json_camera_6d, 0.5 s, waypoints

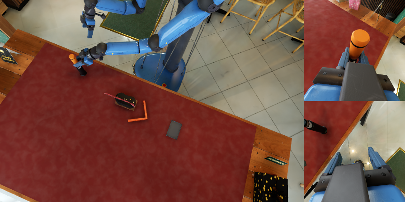R -435 -472 1148, -40 43 81, -45 -86 24, 84. L -487 -249 1101, -87 26 41, -15 -95 29, 32. Base. Camera 1154, 7 -31 -95
{"right": {"position": [-0.435, -0.472, 1.148], "rotation": [-0.802, 0.265, -0.535, -0.446, -0.862, 0.241], "gripper": 0.084}, "left": {"position": [-0.487, -0.249, 1.101], "rotation": [-0.466, -0.195, -0.863, -0.146, -0.945, 0.292], "gripper": 0.032}, "base": [0.000, 0.000, 0.000]}

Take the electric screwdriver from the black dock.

{"right": {"position": [-0.434, -0.472, 1.147], "rotation": [-0.801, 0.263, -0.538, -0.446, -0.862, 0.242], "gripper": 0.084}, "left": {"position": [-0.483, -0.259, 1.073], "rotation": [-0.464, -0.196, -0.864, -0.145, -0.945, 0.293], "gripper": 0.000}, "base": [0.000, 0.000, 0.000]}
